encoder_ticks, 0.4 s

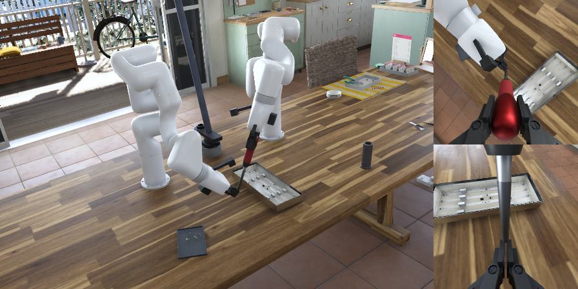R joints -12 2 18 150 81 42 -139, 433 -181 81, 18 69 -70, 97 -25 0, 3. L joints 20 12 23 101 15 58 -106, 454 -89 264, -7 -34 -94, -63 74 -22, 35. Camera 1476 -857 920, -76 46 -46, 55 83 -8
1906,2069,2256,3755,2966,2529,461,3,2278,2188,2306,3197,2218,2710,838,35

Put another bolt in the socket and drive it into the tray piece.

1897,2040,2246,3766,2936,2544,516,9,2277,2192,2306,3190,2220,2719,833,0
